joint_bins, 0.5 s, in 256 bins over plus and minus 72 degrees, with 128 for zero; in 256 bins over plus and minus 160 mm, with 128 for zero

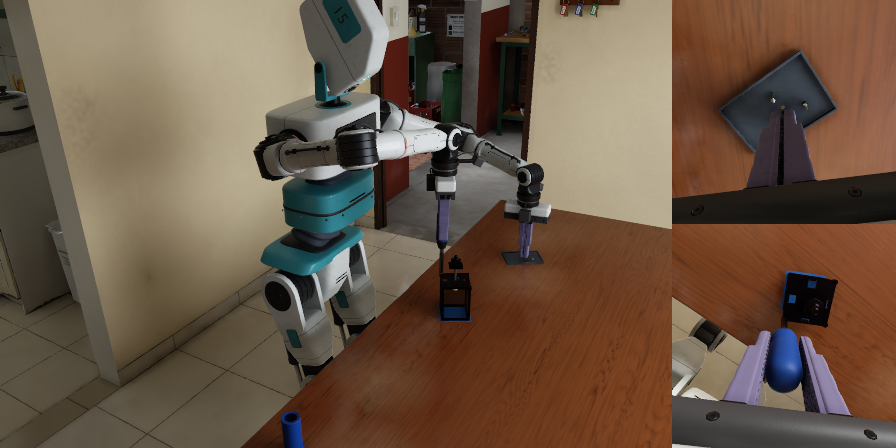R joints 106 15 -102 98 -75 81 51, 411 -15 990, -1 0 -100, 48 -88 0, 32. L joints 57 48 -67 75 70 -81 -59, 516 358 786, 0 0 -100, 99 12 0, 2. Torso joints 385. Base. Camera 1050 -1384 1700, -53 74 -41, 82 56 -5

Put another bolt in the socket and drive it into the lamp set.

127 128 127 128 127 127 128 43 125 142 129 156 120 139 121 0 128 128 128 128
